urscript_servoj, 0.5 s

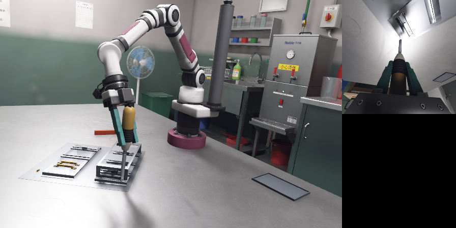R joints -19 40 86 13 65 -120, 409 251 140, -11 41 -91, -97 -24 1, 33. Camera 711 862 376, -57 -79 -22, -82 56 10
servoj([-0.3371, 0.6936, 1.5084, 0.2277, 1.1304, -2.0961])
rq_move(150)

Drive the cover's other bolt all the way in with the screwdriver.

servoj([-0.3331, 0.6967, 1.5295, 0.2413, 1.0991, -2.0741])
rq_move(253)
